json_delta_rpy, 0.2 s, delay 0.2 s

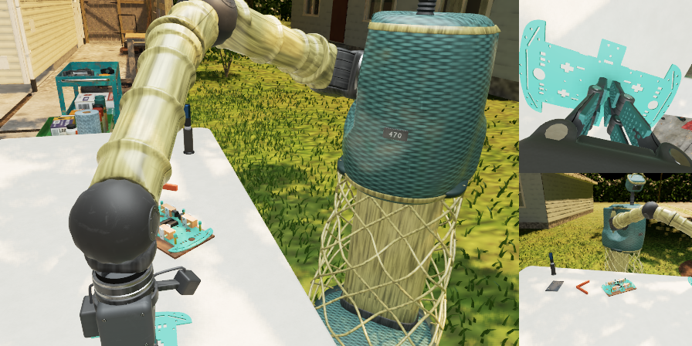R 965 -147 157, 0 1 -100, 74 67 0, 7. Base. Camera 1208 146 599, -81 -43 -40, -48 88 3

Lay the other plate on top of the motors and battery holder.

{"arm": {"position": {"x": -7.5, "y": -7.1, "z": -2.0}, "rotation": {"roll": 0.0, "pitch": 0.0, "yaw": 2.8}, "grip": 0.00}}
